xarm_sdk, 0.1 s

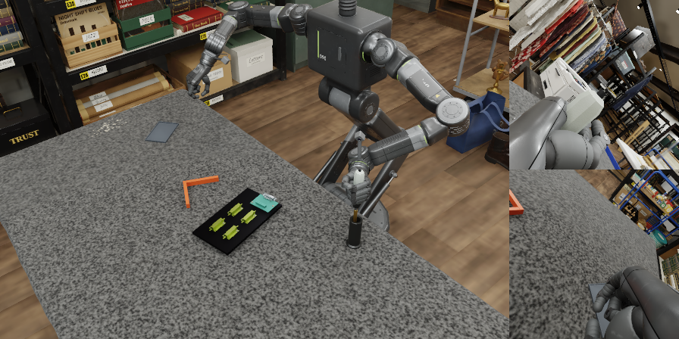R 467 -346 172, 0 0 -100, 100 -3 0, 1, tips 17 35 107, 18 59 107, 6 43 74, -10 40 67, -21 39 60. L 514 502 243, 100 0 4, 1 -99 -14, 0, tips 34 -65 102, 21 -41 64, 5 -39 65, -10 -35 60, -22 -33 58. Base. Camera 1294 1229 1155, -44 -65 -61, -80 60 -5
right.set_servo_cartesian([466.8, -345.7, 171.9, 179.9, 0.2, 88.4])
right.set_gripper_position(12)
right.move_thumb(17.2, 35.0, 106.8)
right.move_index(18.3, 59.4, 107.4)
right.move_middle(6.1, 43.3, 74.1)
right.move_ring(-10.2, 40.2, 66.5)
right.move_little(-21.4, 39.4, 59.9)
left.set_servo_cartesian([513.8, 502.3, 243.3, -72.8, -81.7, -106.9])
left.set_gripper_position(0)
left.move_thumb(34.5, -64.6, 101.9)
left.move_index(20.7, -41.1, 64.4)
left.move_middle(5.0, -39.2, 64.7)
left.move_ring(-9.8, -35.3, 60.5)
left.move_little(-22.0, -33.3, 57.8)
base.move(0.0, 0.0, 0.0)

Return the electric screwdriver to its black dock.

right.set_servo_cartesian([466.8, -345.7, 172.0, 179.9, 0.1, 88.4])
right.set_gripper_position(15)
right.move_thumb(17.1, 35.1, 106.8)
right.move_index(18.3, 58.6, 107.7)
right.move_middle(6.1, 43.2, 74.1)
right.move_ring(-10.3, 40.2, 65.7)
right.move_little(-21.2, 39.3, 60.0)
left.set_servo_cartesian([513.4, 500.5, 213.2, -74.8, -81.8, -104.9])
left.move_thumb(34.3, -64.9, 102.0)
left.move_index(21.4, -47.9, 58.2)
left.move_middle(4.7, -48.0, 60.5)
left.move_ring(-10.9, -43.2, 55.2)
left.move_little(-21.6, -39.7, 49.9)
base.move(0.1, -0.1, 0.0)
